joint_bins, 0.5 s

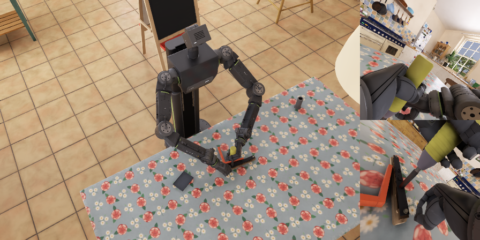R joints 69 34 -101 73 74 -19 5, 611 -111 794, 10 10 -99, 74 66 14, 0, tips 14 34 90, 16 42 91, 5 38 53, -9 36 47, -19 35 43. L joints 56 22 -82 75 33 8 104, 585 -98 933, -8 -97 -21, -99 10 -10, 0, tips 15 -39 99, 18 -43 105, 5 -34 100, -10 -38 103, -22 -41 91. Torso joints 733. Base. Camera 1294 -691 2513, -55 25 -80, 49 87 -6

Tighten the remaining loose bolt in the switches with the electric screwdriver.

128 128 128 128 128 128 128 1 128 128 128 128 128 128 128 128 128 128 128 128 128 128 128 128 128 128 128 128 128 128 0 128 128 128 128 128 128 128 128 128 128 128 128 129 128 128 128 128 128 128
